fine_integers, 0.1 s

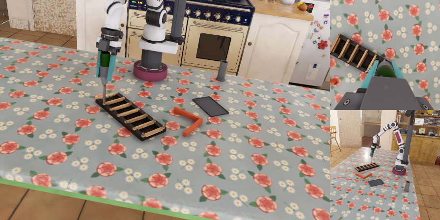R 393 -118 144, 22 -7 -97, -28 -96 0, 37. Camera 1395 191 644, -86 -6 -51, -13 98 12
39284,-11774,14360,30526,-4400,3510,3699

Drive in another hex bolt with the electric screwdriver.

39283,-11775,14207,30519,-4401,3519,37
